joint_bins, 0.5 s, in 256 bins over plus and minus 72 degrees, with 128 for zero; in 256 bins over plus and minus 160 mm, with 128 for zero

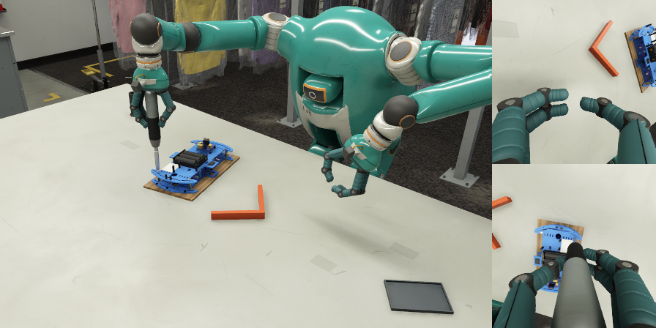R joints 112 46 -55 61 81 -107 99, 644 -173 189, 1 -1 -100, 49 -87 1, 21, tips 0 -18 144, 12 21 146, -12 18 145. L joints 70 103 -52 123 -71 44 -64, 470 265 95, 27 -47 -84, -20 -88 43, 14, tips 0 17 129, 12 -15 131, -12 -15 131. Torso joints 378. Base. Camera 1273 739 651, -64 -60 -48, -68 73 0

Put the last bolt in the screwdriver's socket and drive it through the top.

126 153 118 151 146 132 136 11 128 128 128 128 128 128 128 128 128 126 125 126 127 125 127 128 29 128 128 128 128 128 128 128 128 128 136 128 128 128
